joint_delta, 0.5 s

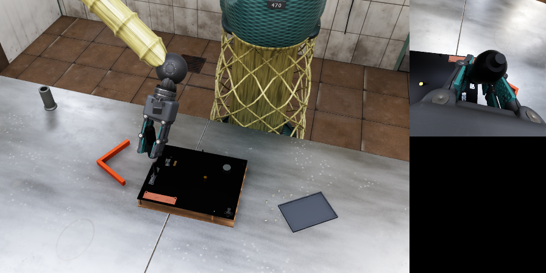R joints 119 55 37 127 40 62 -72, 700 -327 934, 61 -20 -77, -31 -95 0, 29. Torso joints 696. Base. Camera 1410 -82 1762, -68 -9 -73, -13 99 0

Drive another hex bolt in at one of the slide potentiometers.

R497501500499496498502471 B500500500
